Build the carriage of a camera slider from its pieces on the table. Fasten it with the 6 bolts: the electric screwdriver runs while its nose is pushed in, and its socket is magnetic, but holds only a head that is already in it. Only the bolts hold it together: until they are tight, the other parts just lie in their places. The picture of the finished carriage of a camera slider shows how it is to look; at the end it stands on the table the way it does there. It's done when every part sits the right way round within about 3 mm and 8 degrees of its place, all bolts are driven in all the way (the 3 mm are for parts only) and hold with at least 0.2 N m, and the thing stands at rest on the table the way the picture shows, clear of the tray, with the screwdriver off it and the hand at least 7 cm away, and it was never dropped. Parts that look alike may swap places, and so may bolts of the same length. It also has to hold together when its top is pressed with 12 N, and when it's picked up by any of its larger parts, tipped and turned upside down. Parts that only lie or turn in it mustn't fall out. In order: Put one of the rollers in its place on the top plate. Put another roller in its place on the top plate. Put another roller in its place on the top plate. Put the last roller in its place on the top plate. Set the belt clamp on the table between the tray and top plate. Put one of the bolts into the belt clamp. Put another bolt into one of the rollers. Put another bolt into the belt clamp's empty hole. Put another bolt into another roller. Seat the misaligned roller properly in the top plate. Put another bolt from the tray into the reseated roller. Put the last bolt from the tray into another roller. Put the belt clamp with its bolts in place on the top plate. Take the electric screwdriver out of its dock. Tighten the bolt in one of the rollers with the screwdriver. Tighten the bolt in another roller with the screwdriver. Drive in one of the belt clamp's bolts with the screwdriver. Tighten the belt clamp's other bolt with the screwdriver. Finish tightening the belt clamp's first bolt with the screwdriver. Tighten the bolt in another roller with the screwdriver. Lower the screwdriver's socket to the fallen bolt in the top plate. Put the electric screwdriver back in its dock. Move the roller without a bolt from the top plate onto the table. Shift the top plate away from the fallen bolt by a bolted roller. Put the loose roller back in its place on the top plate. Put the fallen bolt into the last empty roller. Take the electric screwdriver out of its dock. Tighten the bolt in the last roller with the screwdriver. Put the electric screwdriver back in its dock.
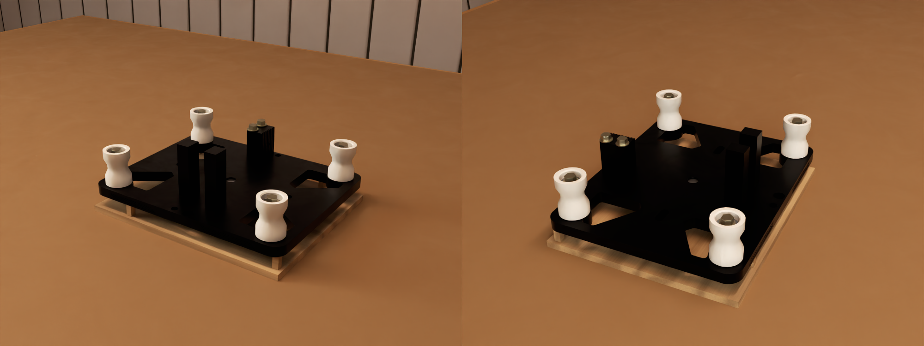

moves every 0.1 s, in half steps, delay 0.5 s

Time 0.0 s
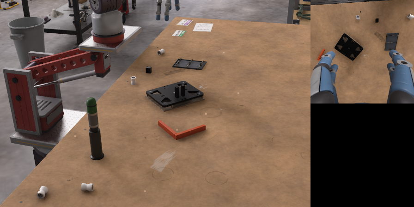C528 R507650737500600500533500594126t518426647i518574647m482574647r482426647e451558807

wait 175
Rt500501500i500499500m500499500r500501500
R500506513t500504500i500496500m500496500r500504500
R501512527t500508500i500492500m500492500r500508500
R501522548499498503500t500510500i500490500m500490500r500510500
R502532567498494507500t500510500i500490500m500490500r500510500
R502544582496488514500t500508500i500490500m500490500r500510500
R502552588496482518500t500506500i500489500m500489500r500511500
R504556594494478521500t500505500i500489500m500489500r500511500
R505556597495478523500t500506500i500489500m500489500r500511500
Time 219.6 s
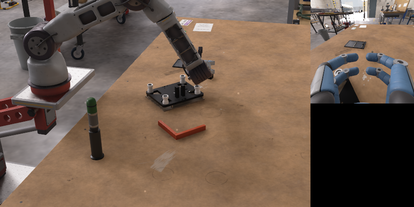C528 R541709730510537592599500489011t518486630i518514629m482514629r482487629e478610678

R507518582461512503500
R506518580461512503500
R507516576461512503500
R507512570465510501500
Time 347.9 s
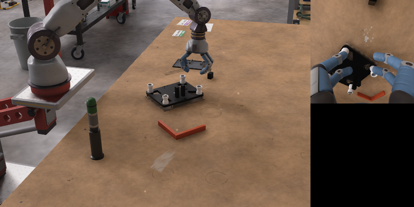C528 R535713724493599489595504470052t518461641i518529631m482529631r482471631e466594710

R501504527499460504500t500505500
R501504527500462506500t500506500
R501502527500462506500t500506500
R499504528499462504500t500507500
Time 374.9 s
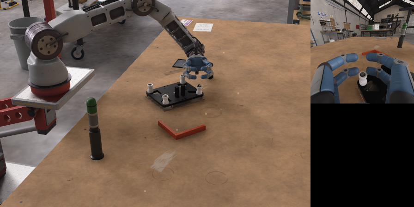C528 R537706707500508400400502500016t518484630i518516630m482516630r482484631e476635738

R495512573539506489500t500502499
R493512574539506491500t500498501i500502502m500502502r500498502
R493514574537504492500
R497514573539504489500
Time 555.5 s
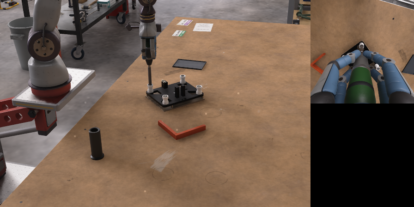C528 R487687709501600501508499600004t521490644i518510645m482504645r482493646e418560695

hold
R500502500
R500498500
R500498500
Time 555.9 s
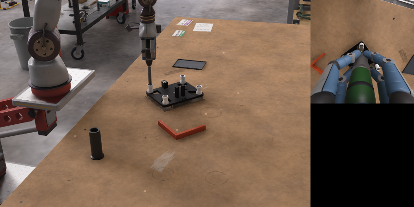C528 R487687709501600501508499600004t521490644i518510645m482504645r482493646e418560695

hold
hold
hold
hold
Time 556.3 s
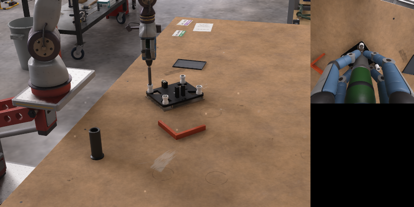C528 R487687709501600501508499600004t521490644i518510645m482504645r482493646e418560695

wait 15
R500504500
R500508500
R500510500
R502510499
hold
R500508500
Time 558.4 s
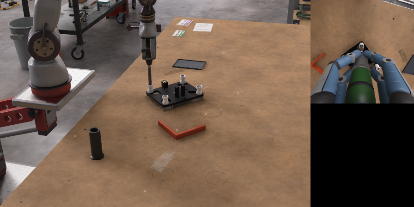C528 R487687709501600500508500600004t521490644i518510645m482504645r482493646e418560695

hold
hold
hold
hold
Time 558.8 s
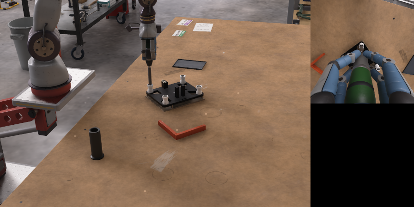C528 R487688709501600500508500600004t521490644i518510645m482504645r482493646e419560695

R500508500
hold
R500508500
hold
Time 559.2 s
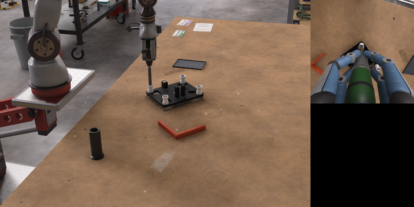C528 R487688709501600500508500600004t521490644i518510645m482504645r482493646e419560695

R498508501
hold
hold
R500506500
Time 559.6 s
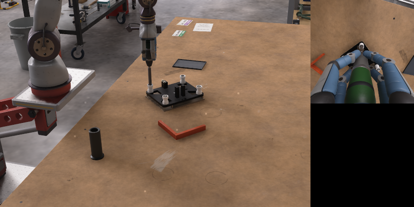C528 R487688709501600500508500600004t521490644i518510645m482504645r482493646e419560695

hold
R499506498
R499508498
hold
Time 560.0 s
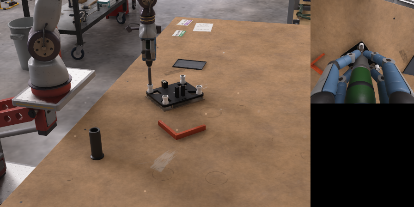C528 R487688709501600500508500600004t521490644i518510645m482503645r482493646e419560695

R500508500
hold
hold
hold
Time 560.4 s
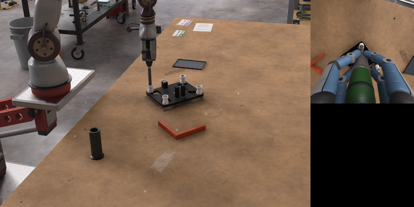C528 R487688709501600500508500600004t521490644i518510645m482504645r482493646e419560695

hold
hold
R500508500
hold
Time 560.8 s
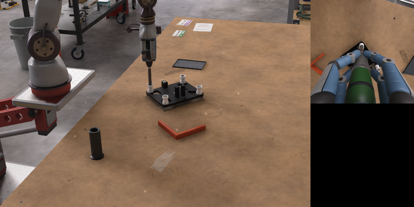C528 R487689709501600500508500600004t521490644i518510645m482504645r482493646e419560695

R500508500
hold
R499508498
hold
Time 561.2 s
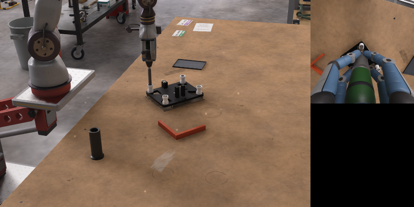C528 R487689709501600500508500600004t521489645i518509645m482504645r482494645e419560695

hold
R500508500
hold
hold
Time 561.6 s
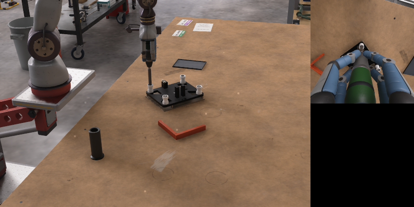C528 R487689709501600500508500600004t521490644i518510645m482504645r482493646e420560695

hold
hold
R500504500
R500500500
R500496500
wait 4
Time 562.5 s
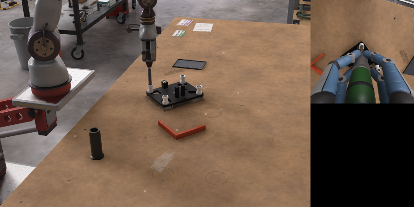C528 R487688709501600500508500600004t521490644i518510645m482503645r482493646e419560695

hold
hold
hold
hold
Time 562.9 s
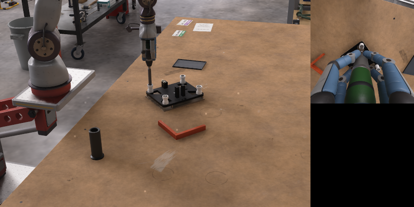C528 R487688709501600500508500600004t521490644i518510645m482503645r482493646e419560695

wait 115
R500500500
R508490497
R516478497500506500500
R528478497500518500500
R537486498499532498500
R533498497498538501500
R527496497500540500500
R526498495499540498500
R524498496499540498500
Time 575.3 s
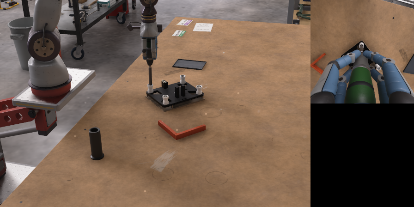C528 R489685708500600501514499599004t521490644i518510645m482503645r482493646e419560695

R526498495500540500500
R524500496500540500500
R524502496500538500500
R523500499500538500500
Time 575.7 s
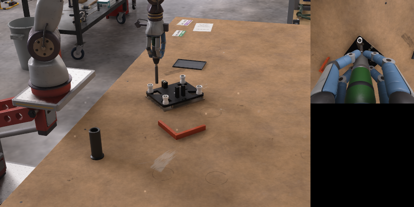C528 R495685708500600500541500591004t521490644i518510645m482503645r482493646e424562695

R525498498500540500500
R527500497500540500500
R526502495500540500500
R524502496500540500500
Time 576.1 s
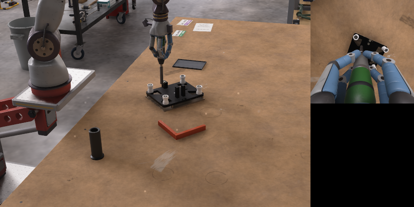C528 R501686707501600500564500576004t521490644i518510645m482503645r482493646e427563695

R522500497500540500500
R521500495499538498500
R523502494499538498500
R526502495500540500500
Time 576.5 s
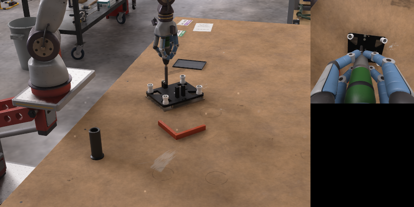C528 R506686706500600500584500555004t521490644i518510645m482503645r482493646e432565695

R526502495500540500500
R525500498500538500500
R523502499500538500500
R523502499500540500500
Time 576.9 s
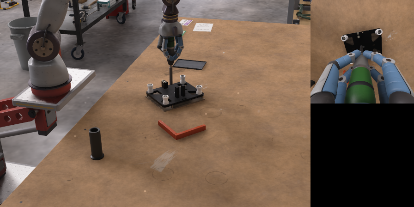C528 R511686705501600499596499529004t521490644i518510645m482503645r482493646e435567695

R522500497500540500500
R522502497500540500500
R520502497500540500500
R520502497500540500500
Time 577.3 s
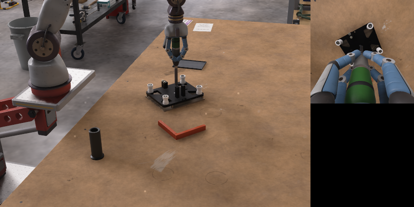C528 R516687705500600499600500502004t521490644i518510645m482503645r482493646e439569695

R520502497500538500500
R522504497500538500500
R525504498499540498500
R525508498500538500500
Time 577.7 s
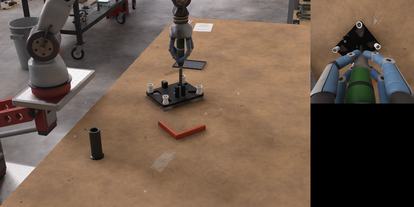C528 R520688704500600499596500473004t521490644i518510645m482503645r482493646e443572695

R523514499500528500500
R520520497500518500500
R513514500
R504506501
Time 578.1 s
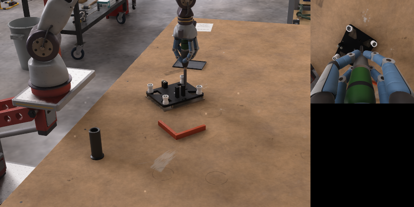C528 R525689703500600499585500447004t521490644i518510645m482503645r482493646e446574695

hold
hold
R500498500
hold
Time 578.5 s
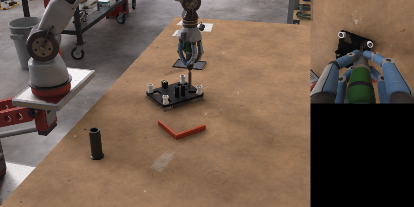C528 R529693703499600499576500435004t521490644i518510645m482503645r482493646e451577695

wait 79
R500500500
R501508497
R501516496
R501522496
R499522498
R501522496
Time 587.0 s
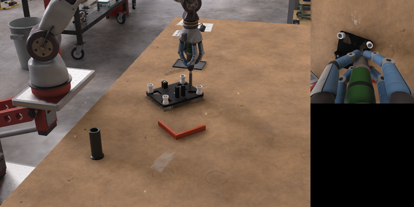C528 R529693703500600499576500435004t521490644i518510645m482503645r482493646e451577695

R500518494
R502512489
R504504486
hold
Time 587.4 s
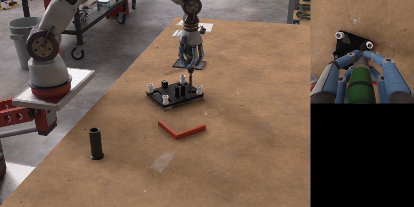C528 R529697702500600499576500435004t521490644i518510645m482503645r482493646e453579695

hold
hold
hold
hold
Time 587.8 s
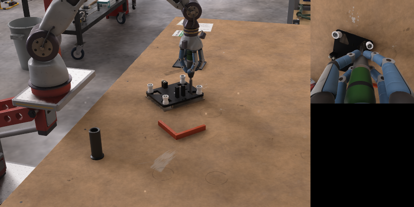C528 R530700701500600499576500435004t521490644i518510645m482503645r482493646e454580694

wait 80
R500494500
R500486500
R502484499
R507488496
R510498492
R508504491
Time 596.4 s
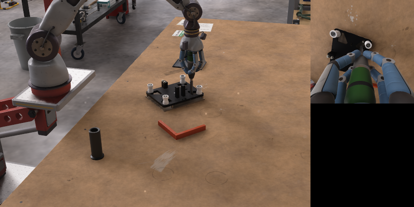C528 R530700700500600499576500435004t521490644i518510645m482503645r482493646e454580694

R504506494
hold
hold
hold
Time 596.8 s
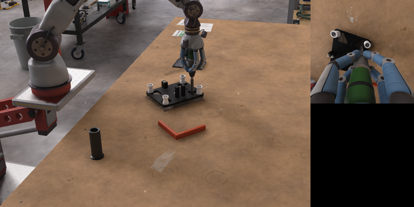C528 R531698699500600499576500435004t521490644i518510645m482503645r482493646e454580694

hold
hold
hold
hold
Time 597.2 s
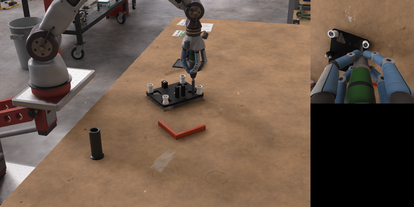C528 R532699698500600499576500435004t521490644i518510645m482503645r482493646e455581693

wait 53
R499498503
R500498506
R501498508
R502498506
R502500506
R502498506
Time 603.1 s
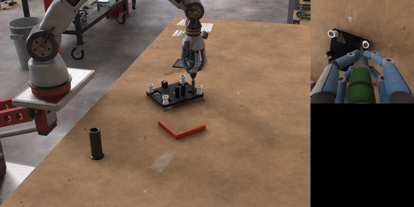C528 R532699698500600499576500435004t521490644i518510645m482503645r482493646e455581693

R499498504
hold
hold
hold
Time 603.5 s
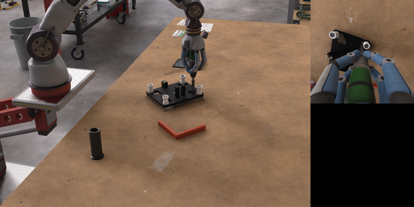C528 R532699700500600499576500435004t521490644i518510645m482503645r482493646e455581694

hold
hold
hold
hold
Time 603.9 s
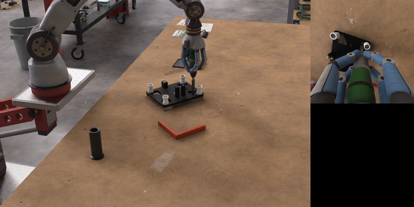C528 R532699700500600499576500435004t521490644i518510645m482503645r482493646e455581694

hold
hold
hold
hold
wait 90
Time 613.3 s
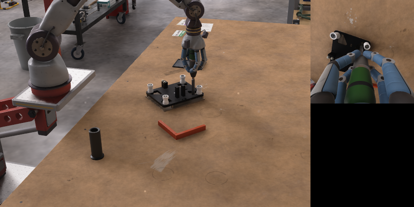C528 R532699700500600499576500435004t521490644i518510645m482503645r482493646e455581694

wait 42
R504496501
R507496502
R508498504
R508498504
R508498506
R508498506
R507498508
